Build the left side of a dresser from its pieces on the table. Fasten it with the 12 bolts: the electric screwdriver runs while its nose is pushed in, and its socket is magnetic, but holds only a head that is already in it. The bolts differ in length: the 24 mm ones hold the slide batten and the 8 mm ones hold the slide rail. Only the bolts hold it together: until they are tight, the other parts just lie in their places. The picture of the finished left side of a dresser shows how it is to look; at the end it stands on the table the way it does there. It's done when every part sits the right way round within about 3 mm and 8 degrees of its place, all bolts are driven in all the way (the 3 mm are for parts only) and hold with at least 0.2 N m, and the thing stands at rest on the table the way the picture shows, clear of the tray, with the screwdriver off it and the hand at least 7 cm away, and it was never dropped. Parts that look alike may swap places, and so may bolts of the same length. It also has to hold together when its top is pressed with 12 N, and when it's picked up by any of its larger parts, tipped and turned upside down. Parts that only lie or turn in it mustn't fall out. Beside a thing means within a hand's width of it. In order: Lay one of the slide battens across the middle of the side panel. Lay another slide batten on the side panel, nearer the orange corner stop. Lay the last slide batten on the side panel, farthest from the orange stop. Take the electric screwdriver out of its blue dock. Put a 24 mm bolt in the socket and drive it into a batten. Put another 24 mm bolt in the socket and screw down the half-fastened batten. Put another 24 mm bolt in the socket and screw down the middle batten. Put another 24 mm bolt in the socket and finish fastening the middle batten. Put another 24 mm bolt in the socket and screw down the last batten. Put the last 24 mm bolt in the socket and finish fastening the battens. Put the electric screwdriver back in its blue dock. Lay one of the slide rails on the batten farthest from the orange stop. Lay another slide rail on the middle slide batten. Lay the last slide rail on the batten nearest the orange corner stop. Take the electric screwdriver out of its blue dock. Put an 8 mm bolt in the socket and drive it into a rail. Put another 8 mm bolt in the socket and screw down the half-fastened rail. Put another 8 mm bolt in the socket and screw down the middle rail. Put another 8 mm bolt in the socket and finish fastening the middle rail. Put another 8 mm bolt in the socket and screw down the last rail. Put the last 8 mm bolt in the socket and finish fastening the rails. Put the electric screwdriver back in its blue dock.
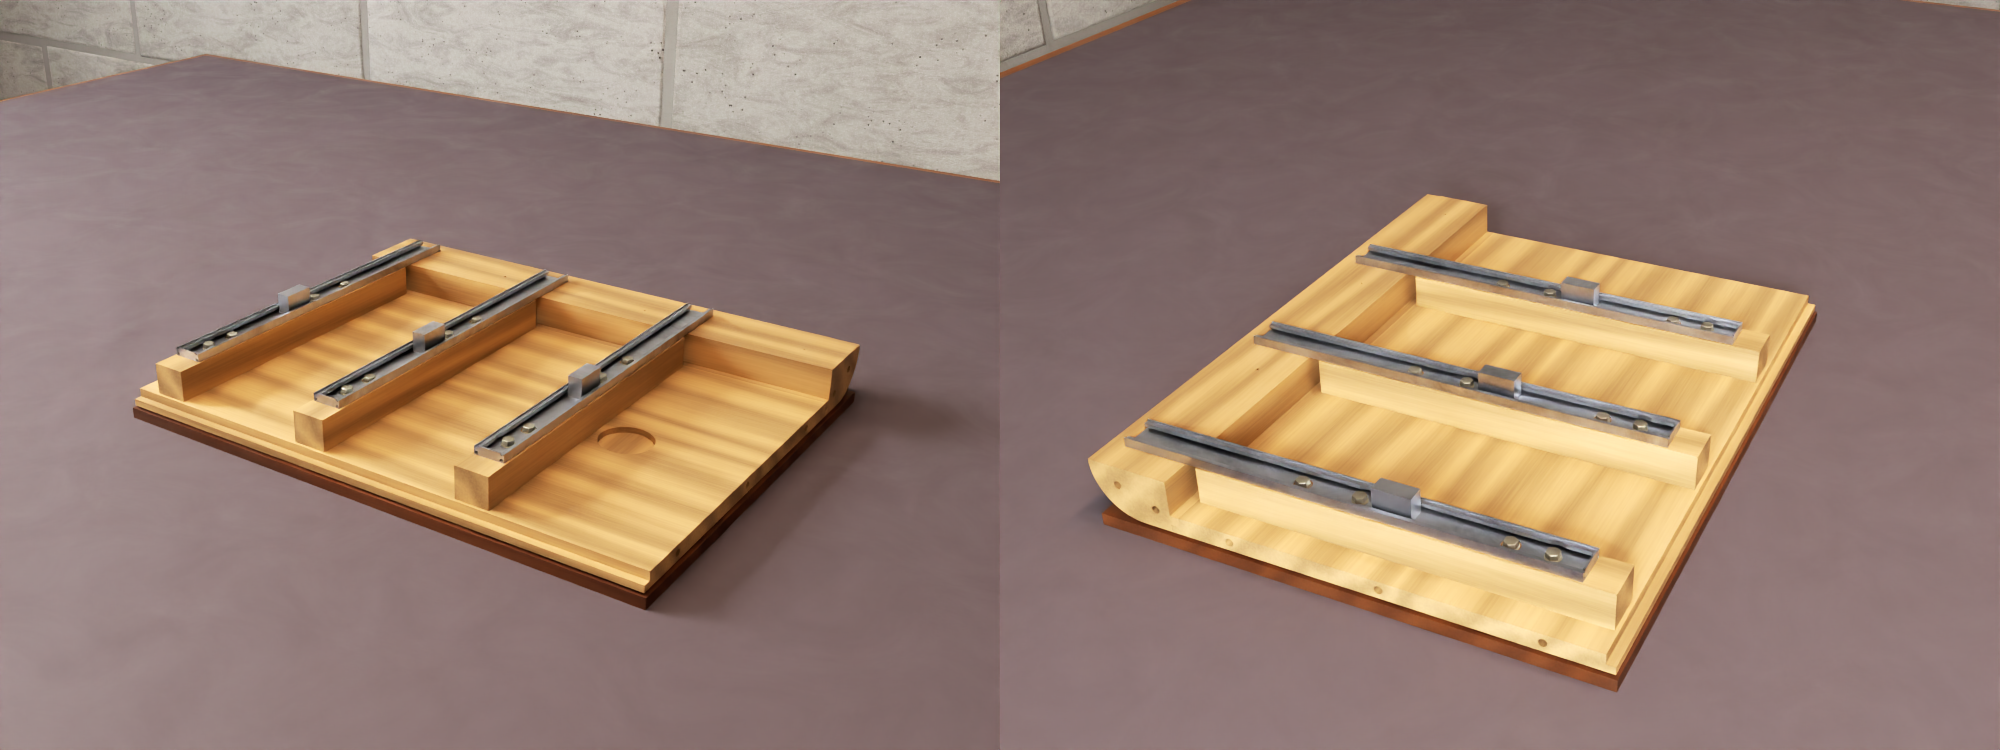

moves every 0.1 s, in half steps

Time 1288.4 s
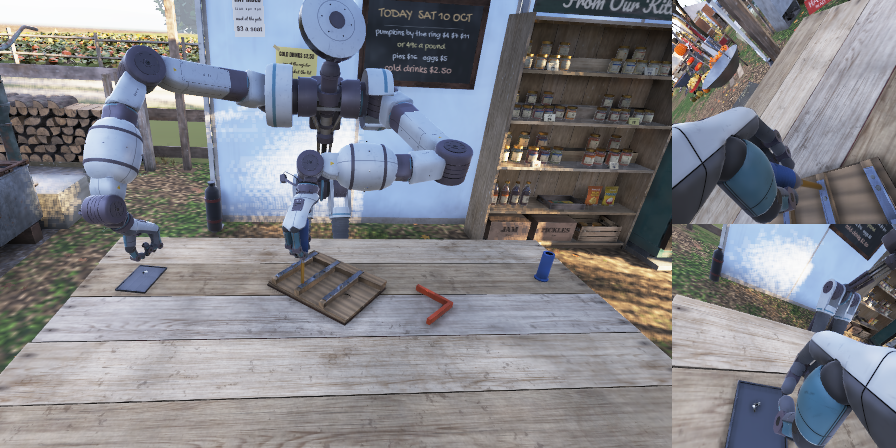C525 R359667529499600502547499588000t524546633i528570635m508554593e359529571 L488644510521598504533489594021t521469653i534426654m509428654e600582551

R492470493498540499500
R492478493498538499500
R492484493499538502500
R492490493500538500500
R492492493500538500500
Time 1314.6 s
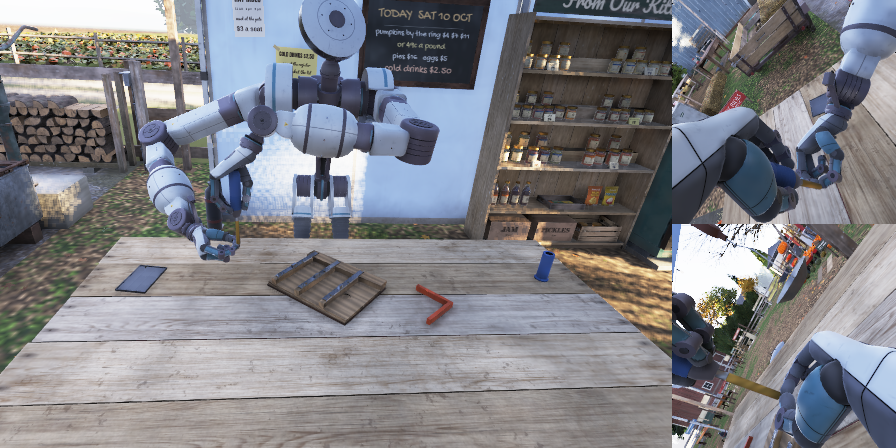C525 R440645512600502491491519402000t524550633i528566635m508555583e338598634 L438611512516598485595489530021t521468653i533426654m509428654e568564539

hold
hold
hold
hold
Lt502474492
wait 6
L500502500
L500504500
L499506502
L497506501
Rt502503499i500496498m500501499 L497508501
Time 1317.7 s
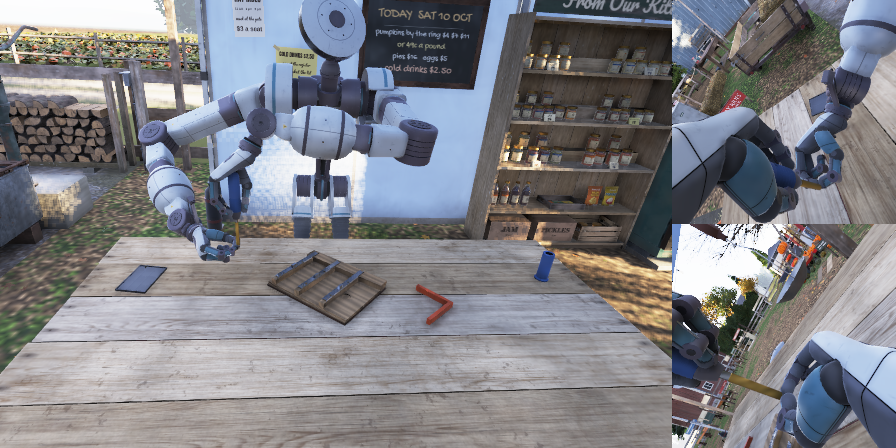C525 R440645512600502491491519402000t523551633i528567635m508555582e338598634 L438613512516598485595489530021t521469653i533426654m509428654e567565539

Rt503502499
Rt500502499i500497499 L498506506
Rt501502499 L497506503
L496504500
L498504499
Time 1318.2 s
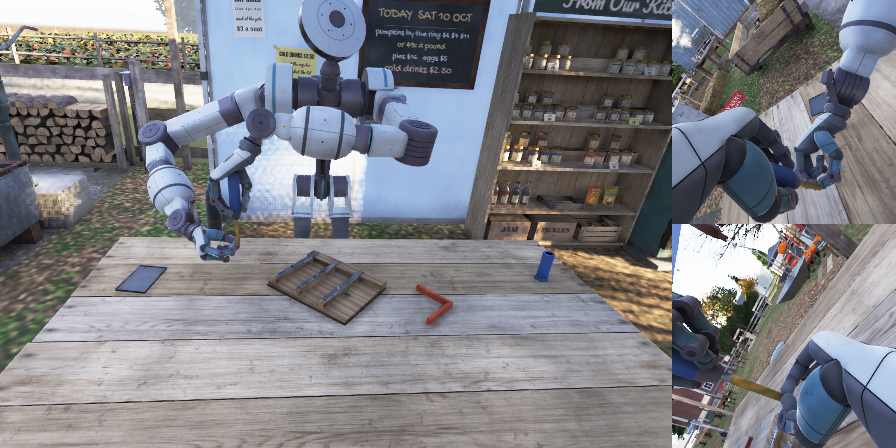C525 R440645512600502491491519402000t522550633i528566635m509555582e338598634 L438613512516598485595489530021t521469653i533426654m509428654e567565539

L500502500
L502504501
Rt504503499 L502504501
hold
L501504503
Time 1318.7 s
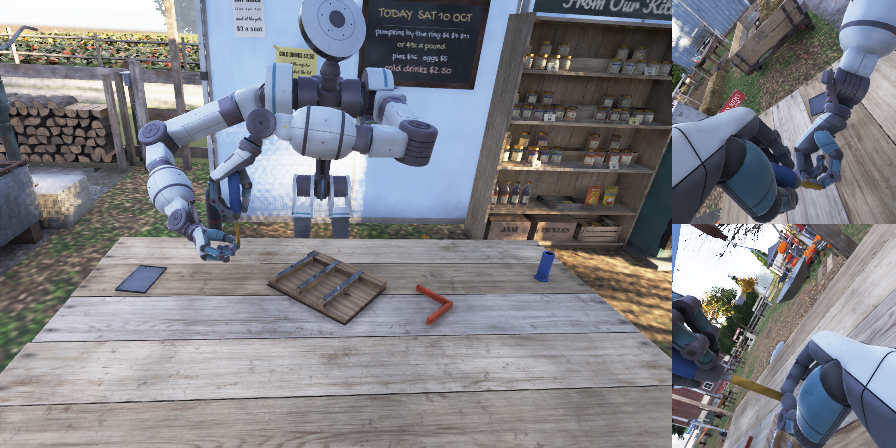C525 R440645512600502491491519402000t522551633i528566635m509555582e338598634 L438613512516598485595489530021t521469653i533426654m509428654e567566539

L500504504
L500502504
L499502504
hold
hold
Li498513495
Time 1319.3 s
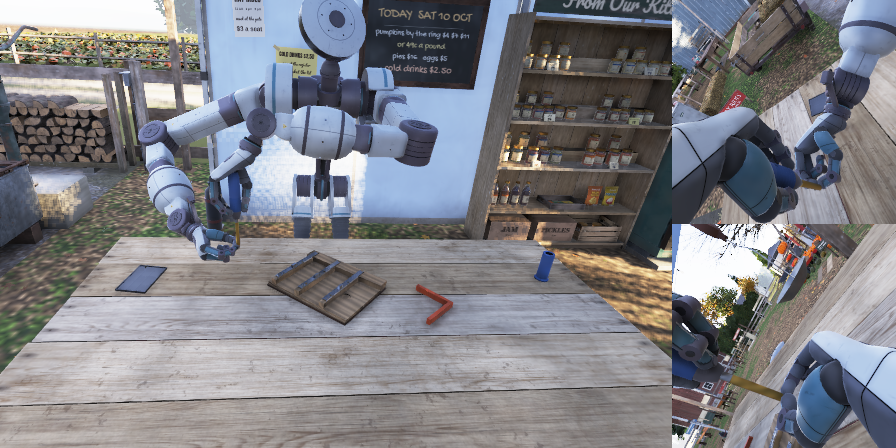C525 R440645512600502491491519402000t522551633i528566635m509555582e338598634 L438613512516598485595489530021t521469653i533426654m509428654e567566539

hold
L499504502
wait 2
L500502500
L501498498
L503492497t503473492
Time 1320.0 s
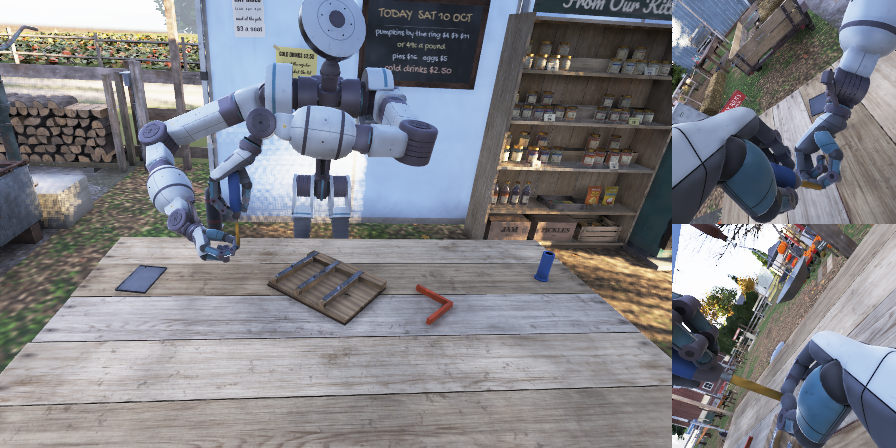C525 R440645512600502491491519402000t522551633i528566635m509555582e338598634 L438612512516598485595489530021t521469653i534426654m509428654e567565539

L503488497
L503486499
L500486500
L500484500e503488499
L502482501
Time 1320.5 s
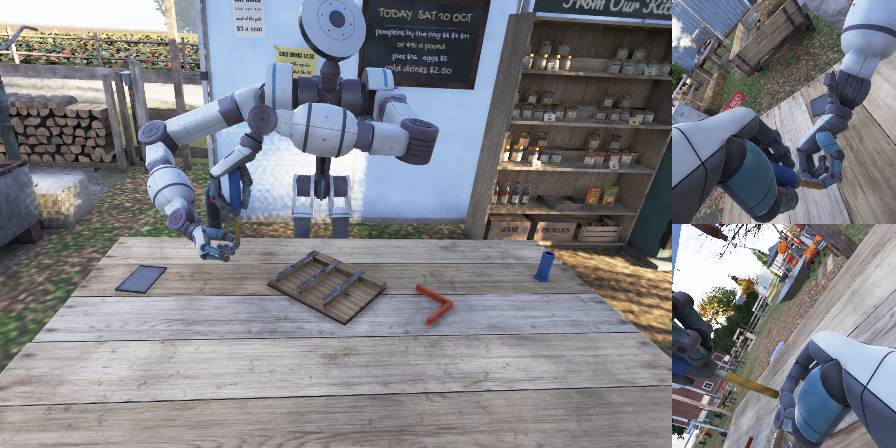C525 R440645512600502491491519402000t525551633i528565634m509555582e338598634 L438610511516598485595489530021t521469653i534426654m509428654e568564539

Rt499503498i500498499 L502478501
L501474503
Rt500504498i501497499m500500498 L501480503
Rm500500497
L500498500
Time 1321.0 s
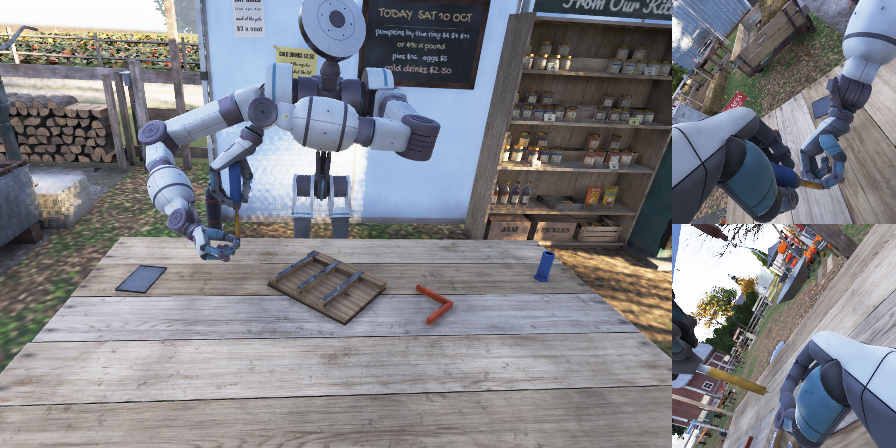C525 R440645512600502491491519402000t525551633i528565634m509555581e338598634 L439606512516598485595489530021t521469653i534426654m509428654e568562539

Ri500497499
hold
Rm500500499
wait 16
Lt503473492
hold
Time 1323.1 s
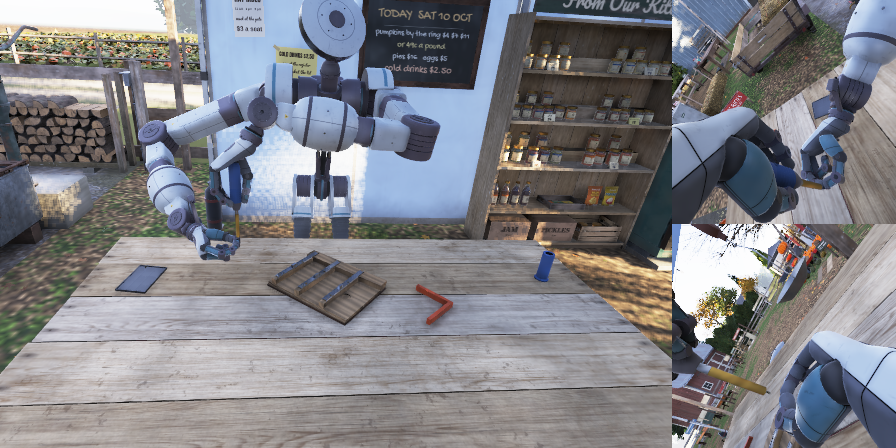C525 R440645512600502491491519402000t524551633i528564635m509555579e338598634 L439606512516598485595489530021t521469653i534426654m509428654e568562539

hold
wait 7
R497500501 L502498501
R485500500t500502498i500499499m500500503 L511496500500498500500
R468502500501500503500t500498499i500503500m500500507 L523496501500494500500
R452510502501502509500t500495500i499506501m500499513e486470507 L543506500500486500500
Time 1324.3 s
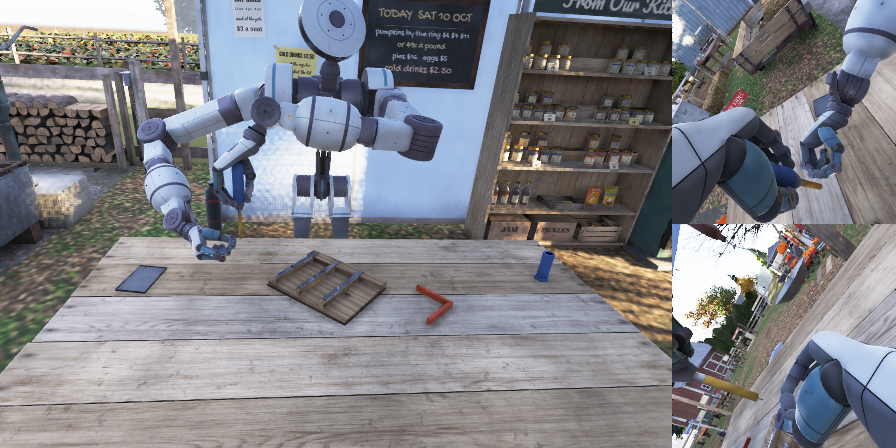C525 R437645512600503491491519402000t524551633i528565634m509555581e337596634 L441605511516598485594489532021t522469653i534426654m509428654e570562539

R446522506502502518500i499506501m500499510 L558518500502482501500e553506508
R450534508502504527500 L575530500502478501500
R456538508504504534500m500500503 L586530500500474500500
R460546514507506537500 L596538502501472498500e582518522
R457544515506506539500 L599534501501472498500
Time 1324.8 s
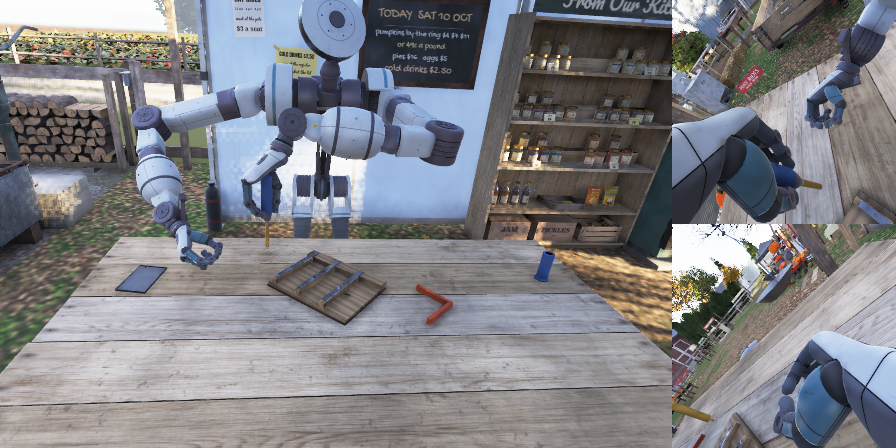C525 R423656514595530488481518403000t524546633i527571635m509554593e333583635 L463614512518598490585490552021t522469653i534426654m509428654e587566543

R449542514505506541500 L598534498501472498500
R441540513503504540500 L598536498501472498500e580518532
R438534514504504538500 L597536500500472500500
R438530516507504537500 L594536503500472500500e574516536
R444522516506504533500 L579530506503476499500
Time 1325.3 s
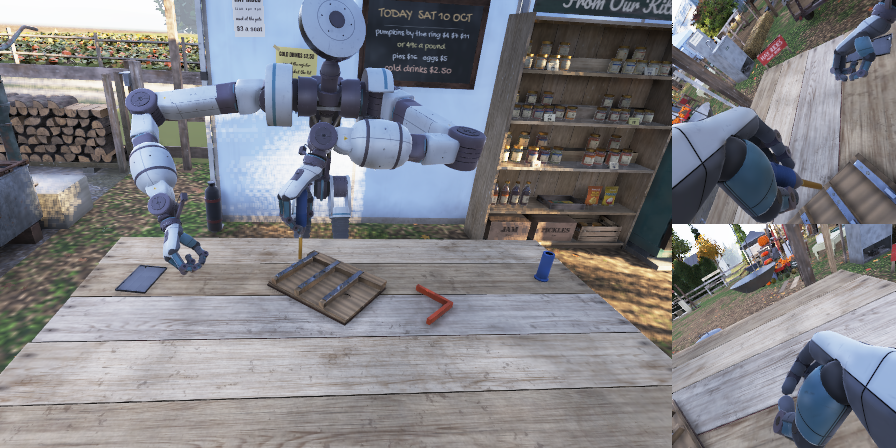C525 R407667517579560486472514405000t524546633i527571635m509554593e330569634 L488624513519598495569490572021t522469653i534426654m509428654e608571552

R452514513502504527500 L564518502501482498500
R455512515504502523500 L552514499501484498500
R454512514504502523500 L548516500501484498500
R455506510502502522500e500438472 L550516498501484498500
R459504512503502520500 L549516500500486500500
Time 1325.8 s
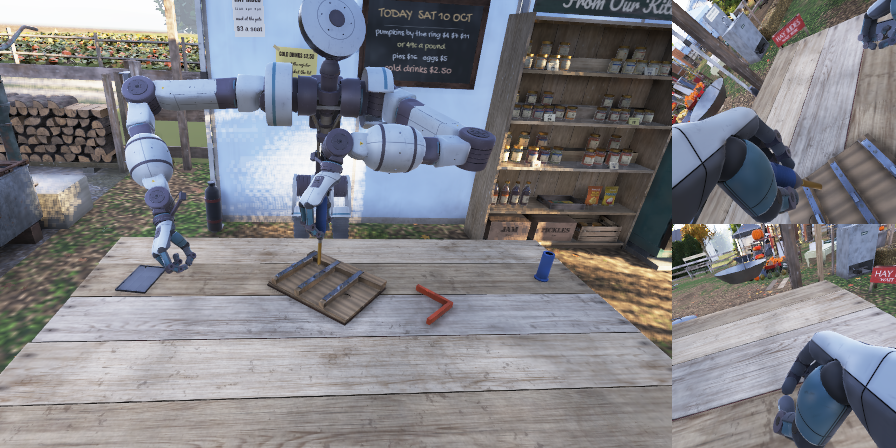C525 R396670520566574486467511406000t524546633i527571635m509554593e329557632 L502628513521598498558489581021t522469653i534426654m509428654e618573559

R454506514502502522500 L551524503500486500500e536510523
R446498511503502525500e504436480 L556516499500484500500
R430508524505504530500 L571522496501480498500
R415510531507504537500 L571528496501480498500
R409510533508504540500e514426471 L556534501500484500500
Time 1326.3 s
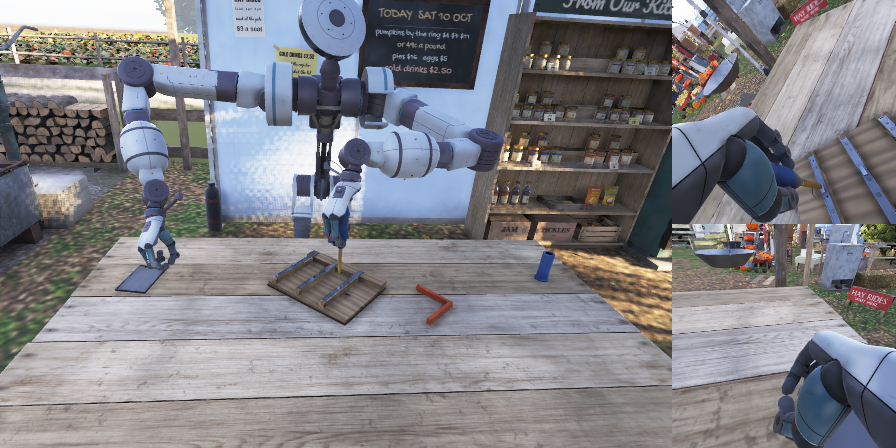C525 R377673525544589487463505407000t524546633i527571635m509554593e331541626 L518635513520598502545489589021t522469653i534426654m509428654e629575568

R408506530508506540500 L534532501500490500500e521518517
R405504533509506538500 L514530501
R405498533509504538500 L501522498
R409502535509504536500e523442459 L497524501
R423506532509504532500 L497516501
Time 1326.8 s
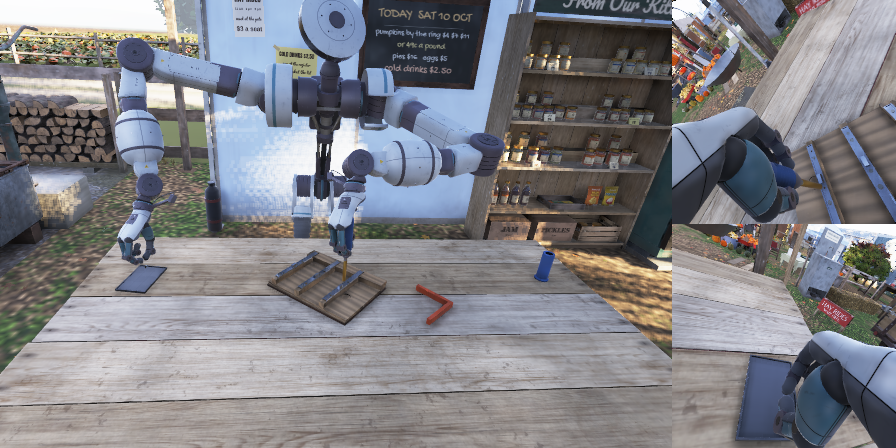C525 R352674533513599492458498409000t524546633i527571635m509554593e335525619 L520642513521598503542489590021t522469653i534426654m509428654e631580570

R445514523506504524500
R467522517504502517500 L500500500500498500500
R484528513
R495522507e498518495 L497498501500500500500
Le502494501
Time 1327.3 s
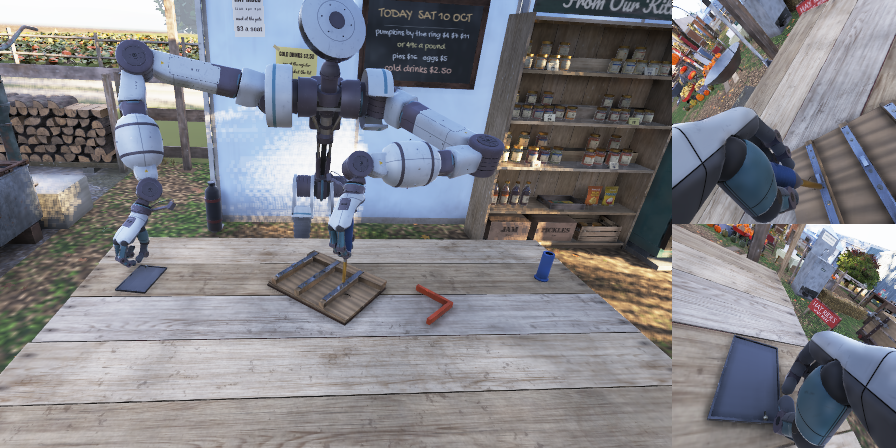C525 R346679537503600494457496410000t524546633i527571635m509554593e336526615 L520643513521598503541489590021t522469653i534426654m509428654e631581570

hold
L503494499
L501502503
hold
hold
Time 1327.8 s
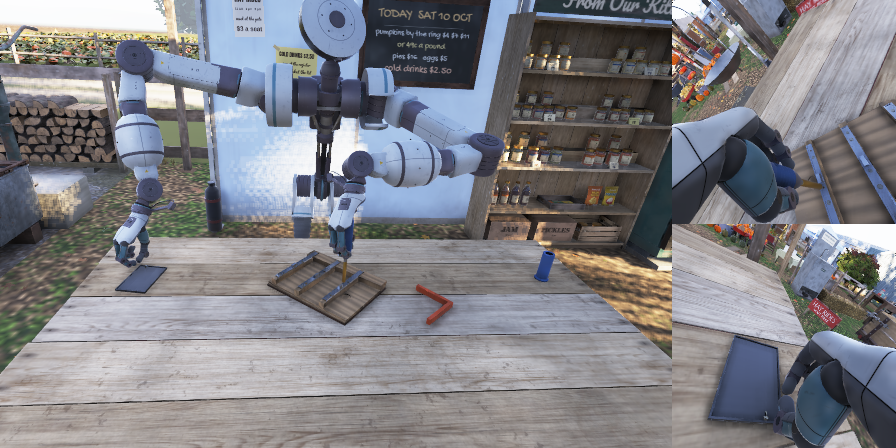C525 R346679537503600494457496410000t524546633i527571635m509554593e335526615 L521643513520598503541489590021t522469653i534426654m509428654e631580570

hold
R500500500
hold
hold
hold
hold
hold
hold
hold
hold
Lt502474492
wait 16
L498500499499500497500
L497502501
L497502501
L497504501501500498500
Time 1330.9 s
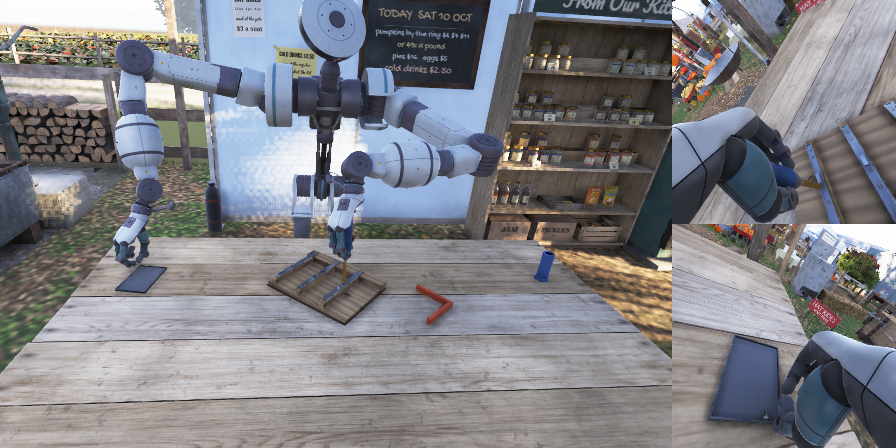C525 R346679537503600494457496410000t524546633i527571635m509554593e335527615 L520643513522598502541489590021t522469653i534426654m509428654e630580570

L497504501
L499504502
L500504500
hold
L499502502
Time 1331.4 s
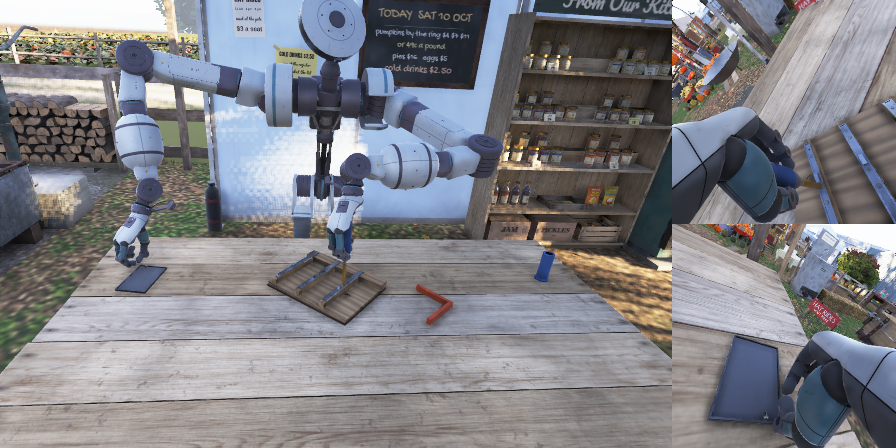C525 R346679537503600494457496410000t524546633i527571635m509554593e335527615 L520645513522597503541488590021t522469653i534426654m509428654e629581569

L499502502
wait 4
Lm499511495
hold
L500498500
L501500498
L501502496
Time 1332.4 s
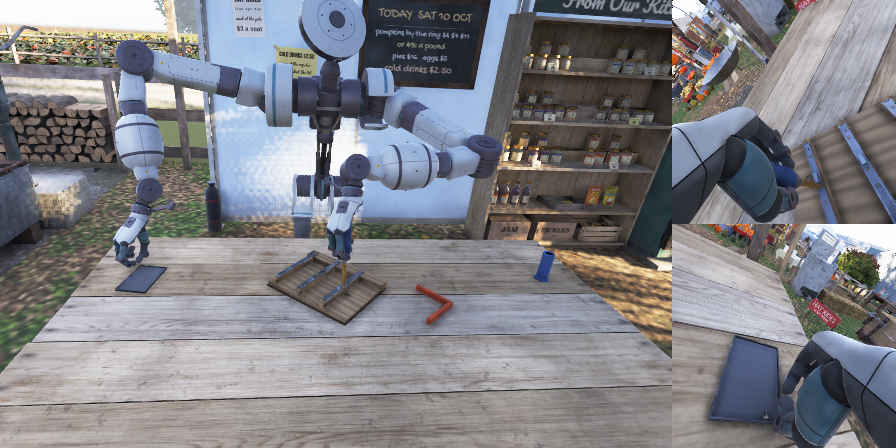C525 R346679537503600494457496410000t524546633i527571635m509554593e335527615 L520646513522597502541488590021t522469653i534426654m509428654e629581570

L504500501
L503498508
L499498504t501474492
L494500498
L495500496
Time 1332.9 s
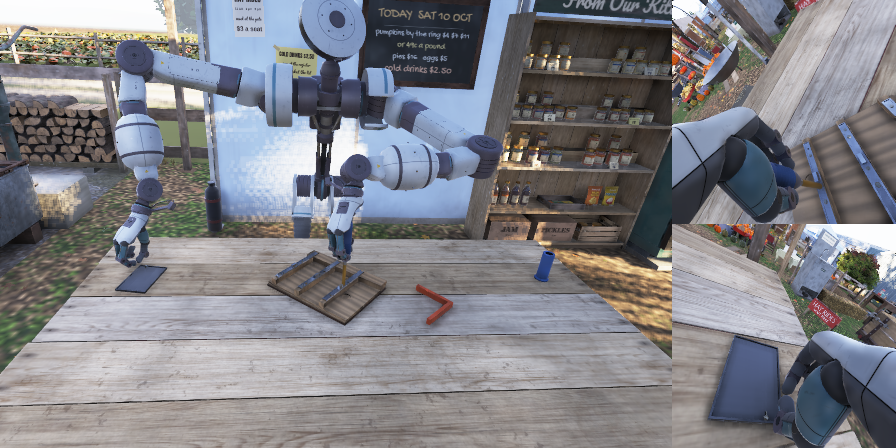C525 R346679537503600494457496410000t524546633i527571635m509554593e335527615 L520646513522597502541488590021t521469653i534426654m509428654e630582570

L503500497
L506500500
R500500500 L503500503
L495500507
L493500501
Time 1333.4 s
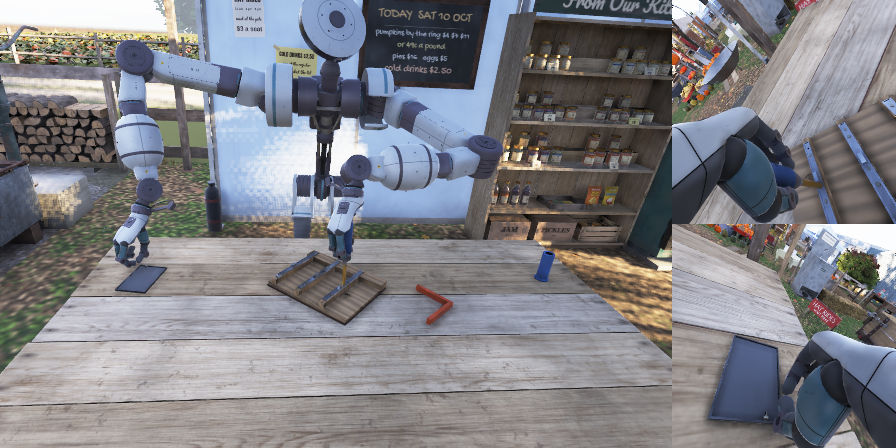C525 R346679537503600494457496410000t524546633i527571635m509554593e335527615 L520646514522598502541489590021t521469653i534426654m509428654e630582570

L498500495
L503502493
L503502497
L502504501
L501504503
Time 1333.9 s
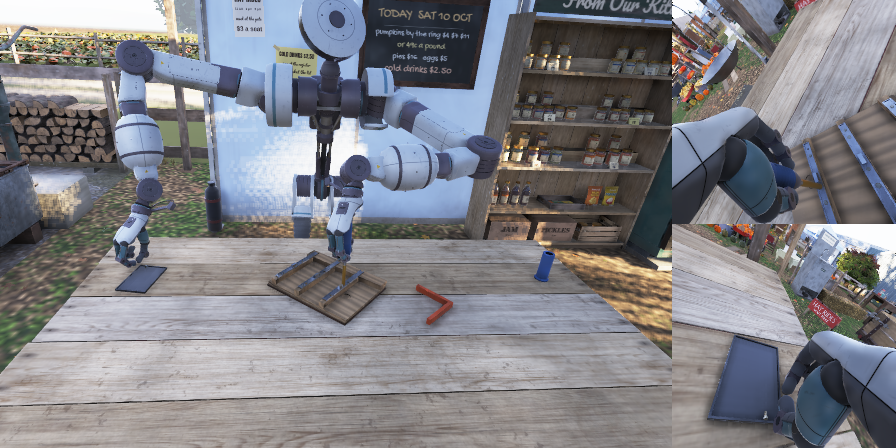C525 R346679537503600494457496410000t524546633i527571635m509554593e335527615 L520646513522597503541488590021t521469653i534426654m509428654e629582570

L499506502
L500506500
hold
L503504499
hold
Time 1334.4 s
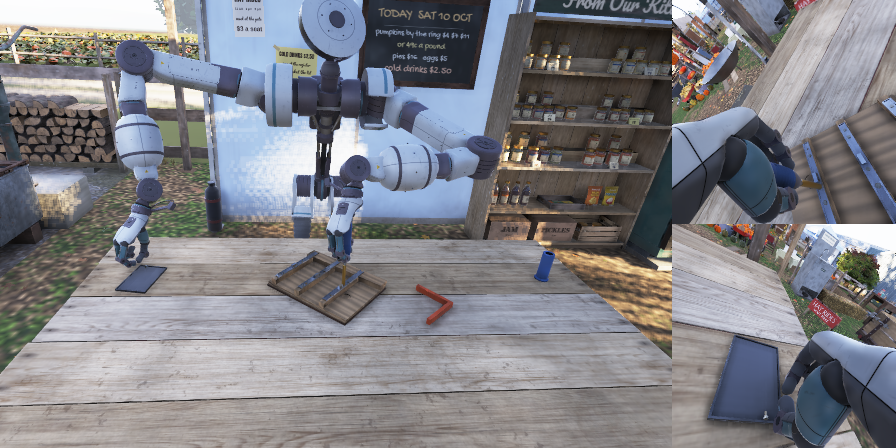C525 R346679537503600494457496410000t524546633i527571635m509554593e335527615 L520646513522597503541488590021t521469653i534426654m509428654e629582570

hold
hold
L500504500
hold
hold
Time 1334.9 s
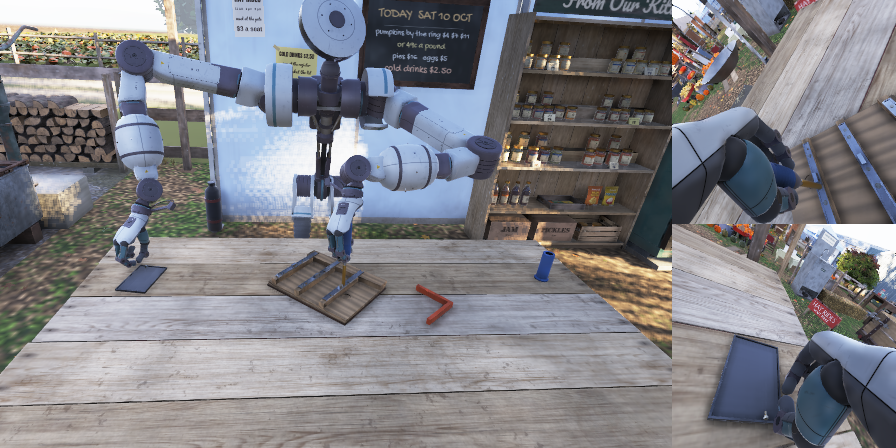C525 R346679537503600494457496410000t524546633i527571635m509554593e335527615 L520646513522597503541488590021t521469653i534426654m509428654e629582570

L500504500
Lt502473492
hold
hold
L500506500
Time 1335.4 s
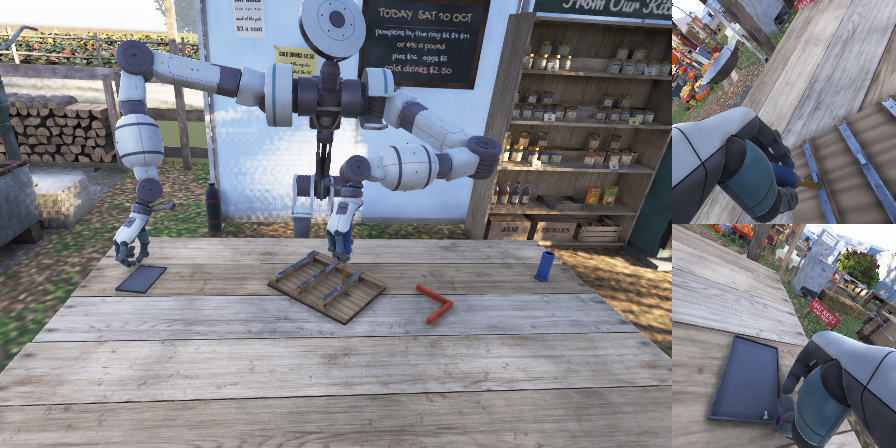C525 R346679537503600494457496410000t524546633i527571635m509554593e335527615 L520646513522597503541488590021t521469653i534426654m509428654e629582570

hold
Le502498501
L503506499
hold
hold
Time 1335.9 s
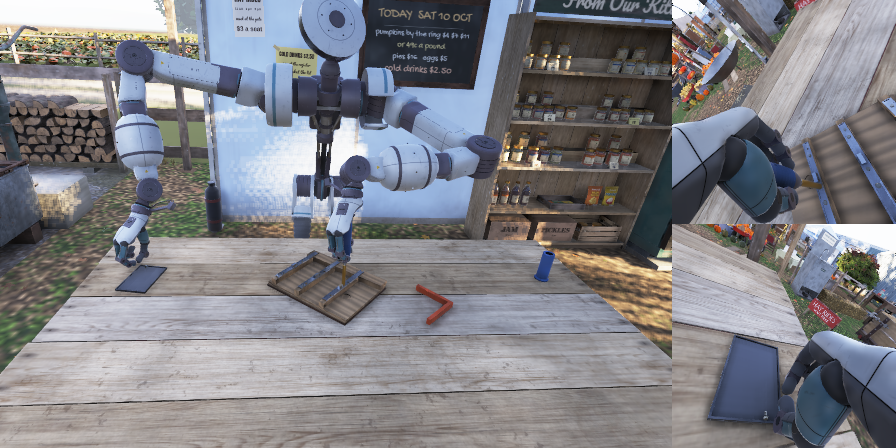C525 R346679537503600494457496410000t524546633i527571635m509554593e335527615 L520647513522597503541488590021t521469653i534426654m509428654e629582570

L500504500
hold
hold
hold
L500506500
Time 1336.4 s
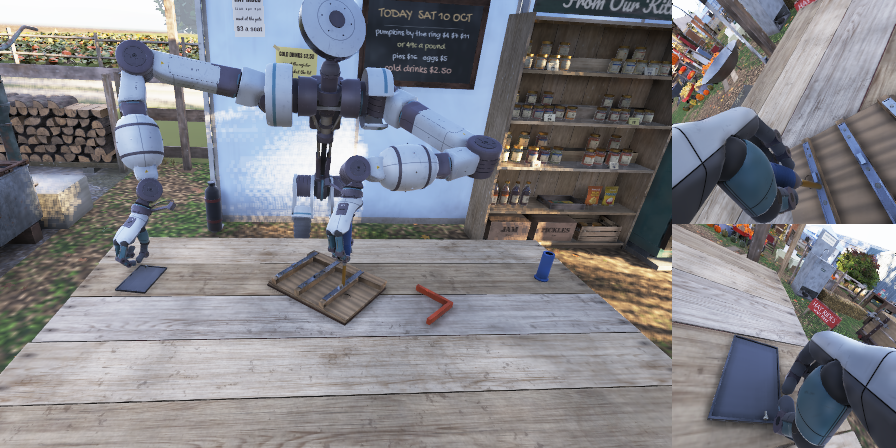C525 R346679537503600494457496410000t524546633i527571635m509554593e335527615 L520647513522597503541488590021t521469653i534426654m509428654e629582570

hold
Lt503473492
L500506500
L500508500
hold
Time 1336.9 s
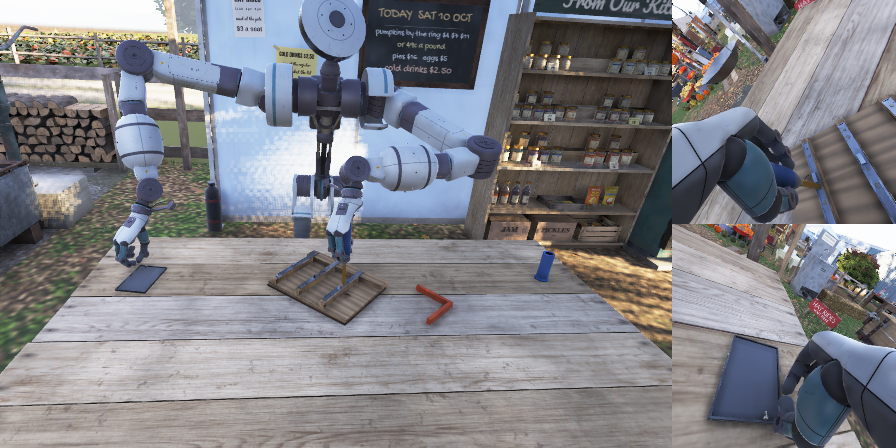C525 R346679537503600494457496410000t524546633i527571635m509554593e335527615 L520647513522597503541488590021t521469653i534426654m509428654e629582570

hold
hold
hold
hold
L501508498
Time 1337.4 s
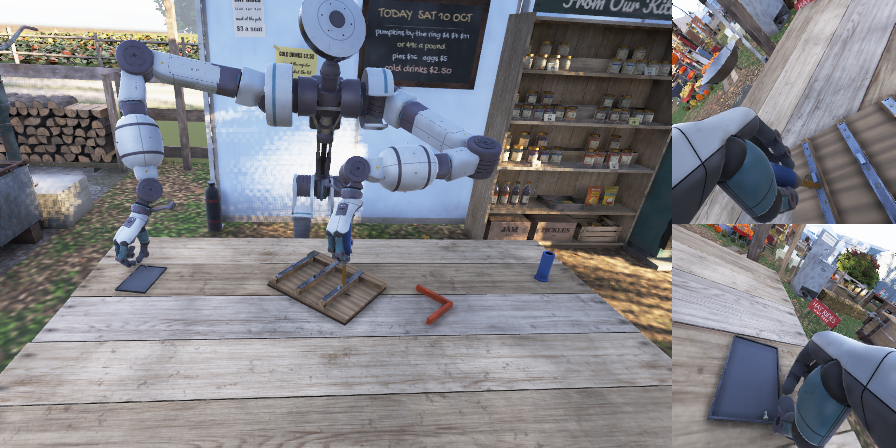C525 R346679537503600494457496410000t524546633i527571635m509554593e335527615 L520647513522597503541488590021t521469653i534426654m509428654e629582570

hold
hold
L502506501
hold
hold
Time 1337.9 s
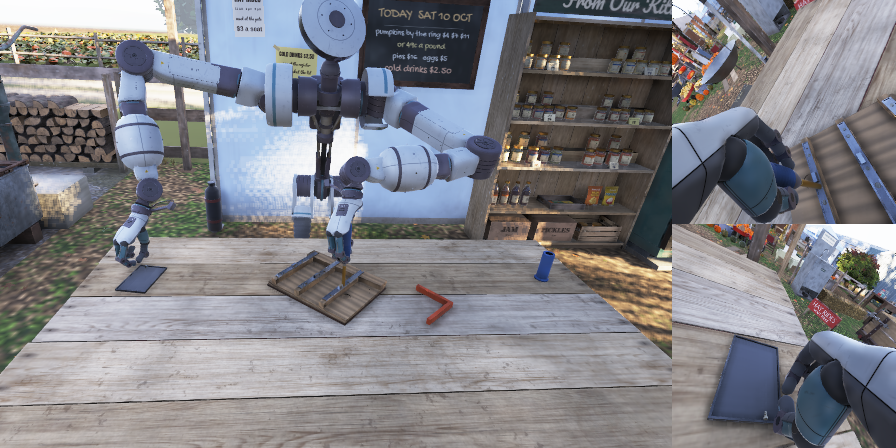C525 R346679537503600494457496410000t524546633i527571635m509554593e335527615 L520647513522597503541488590021t521469653i534426654m509428654e629582570

hold
hold
hold
hold
hold
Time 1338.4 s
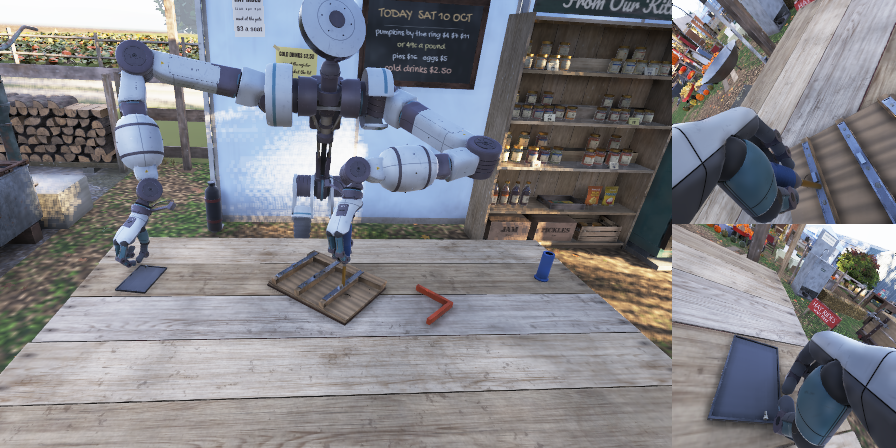C525 R346679537503600494457496410000t524546633i527571635m509554593e335527615 L520647513522597503541488590021t526469653i534425654m508430654e629582570

Lt497473492m500507496
Li497516495m500506497
Lt498474492i497515495m500509496
Li497514495
hold
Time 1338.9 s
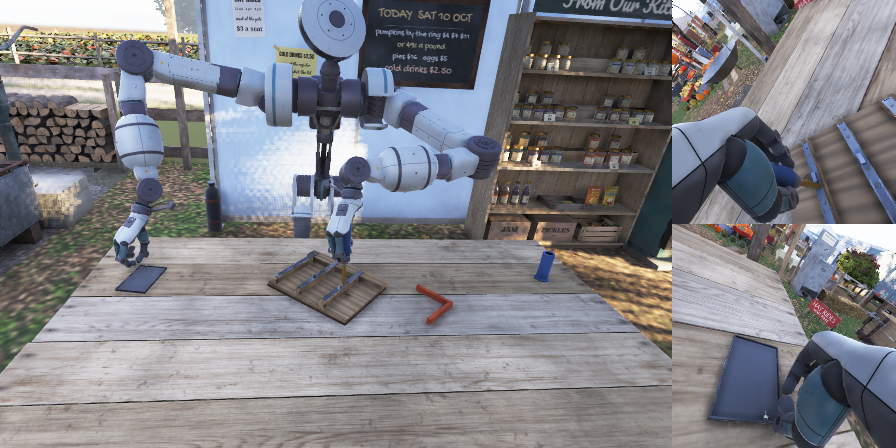C525 R346679537503600494457496410000t524546633i527571635m509554593e335527615 L520647513522597503541488590021t522469653i533426654m509428654e629582570

hold
hold
hold
hold
hold
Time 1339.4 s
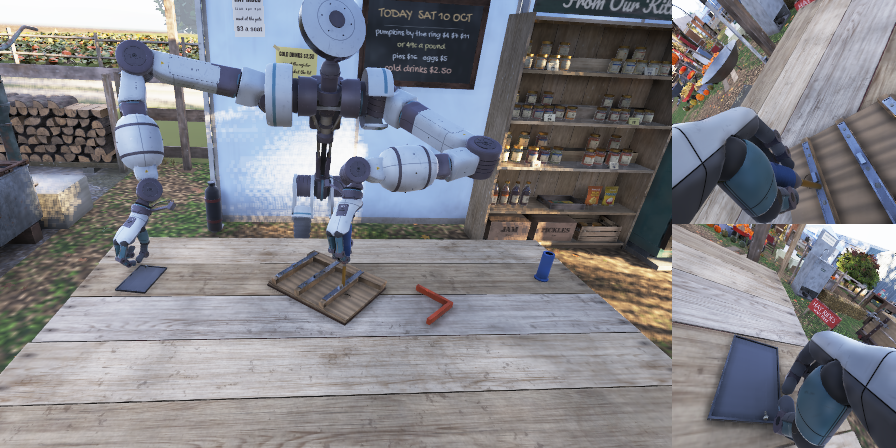C525 R346679537503600494457496410000t524546633i527571635m509554593e335527615 L520647513522597503541488590021t522469653i533426654m509428654e629582570

hold
L502506501500498500500
L502504501500494500500t499474492
L500500500500490500500
L501496498500488500500
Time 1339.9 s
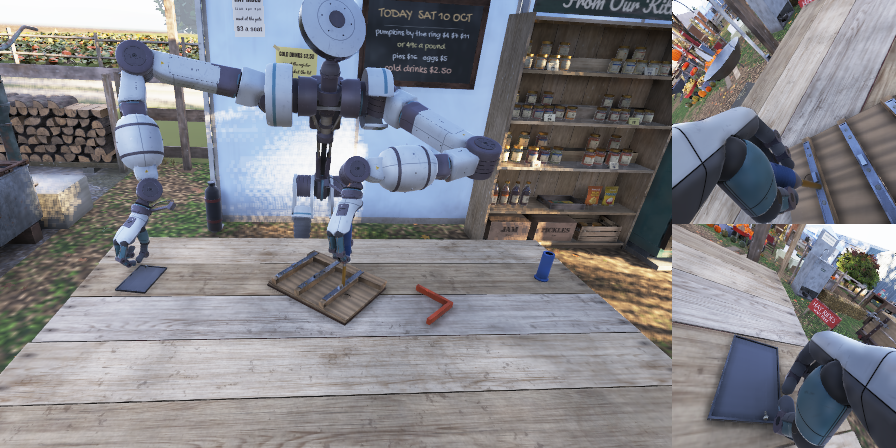C525 R346679537503600494457496410000t524546633i527571635m509554593e335527615 L520647513522598503538488592021t521469652i533426654m509428654e629583570

L501496498500488500500
L500496500500486500500
L500494500499490497500
L499492502499500497500
L499492502498510499500e506486500
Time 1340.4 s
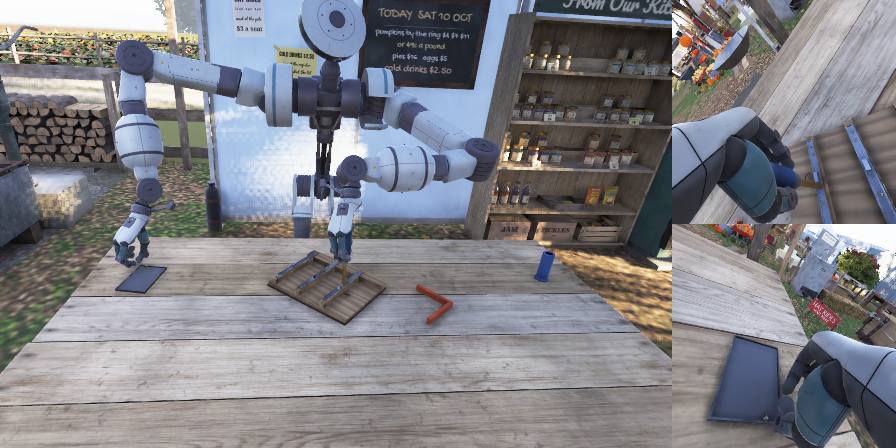C525 R346679536503600494457496410000t524546633i527571635m509554593e335527615 L520647513522597505530488595021t521469653i533426654m509428654e627584569

L499492502500516500500
L499496502500514500500
L500496500500502500500
L500494500500492500500
L500492500502492501500
